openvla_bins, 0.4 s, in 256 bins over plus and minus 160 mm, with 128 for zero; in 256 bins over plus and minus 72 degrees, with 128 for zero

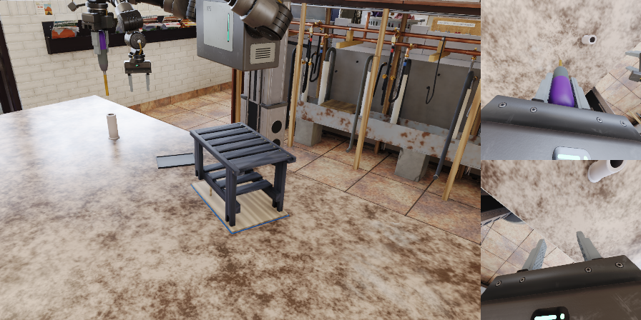R -450 -320 1617, -3 90 44, -96 10 -27, 59. L -483 -384 1256, -8 89 46, 32 -41 85, 33. Base. Camera 624, 3 -90 -44

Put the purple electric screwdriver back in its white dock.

128 130 124 128 127 127 138 131 131 124 128 127 127 0 127 128 105
